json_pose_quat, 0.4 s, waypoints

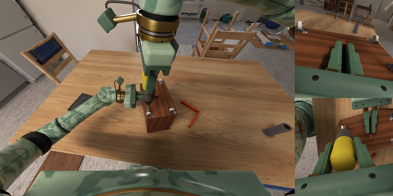R 351 -2 366, -1 10 -99, 99 13 0, 37. L 439 -18 194, 5 -100 -3, -100 -5 0, 9. Base. Head 0 54. Camera 155 0 563, 59 0 -81, 0 -100 0
{"right": {"position": [0.351, -0.002, 0.366], "rotation": [0.039, -0.657, -0.752, -0.035], "gripper": 0.037}, "left": {"position": [0.439, -0.018, 0.194], "rotation": [0.481, 0.519, -0.494, 0.505], "gripper": 0.009}, "base": [0.000, 0.000, 0.000], "head": [0.000, 0.941]}

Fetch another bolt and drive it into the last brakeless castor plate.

{"right": {"position": [0.350, -0.003, 0.396], "rotation": [0.038, -0.657, -0.752, -0.033], "gripper": 0.000}, "left": {"position": [0.439, -0.018, 0.193], "gripper": 0.010}, "head": [0.000, 0.939]}
